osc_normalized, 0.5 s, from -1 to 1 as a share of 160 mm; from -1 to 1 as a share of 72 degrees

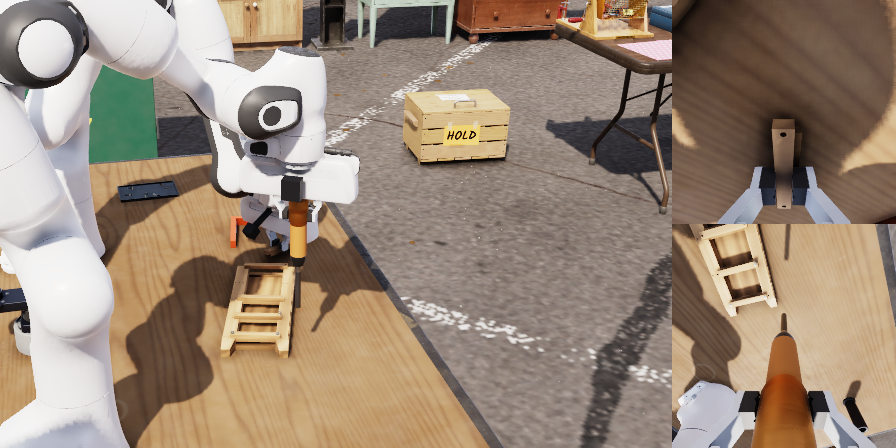R 450 -169 297, 0 1 -100, 87 -49 0, 34. L 510 245 28, 1 0 -100, -60 80 0, 11. Camera 111 -1511 940, 26 86 -43, 96 -28 2

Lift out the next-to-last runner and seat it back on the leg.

[0.000, 0.000, 0.000, 0.000, 0.000, 0.000, 1.00, -0.001, 0.000, 0.056, 0.000, 0.000, 0.000, 0.78]
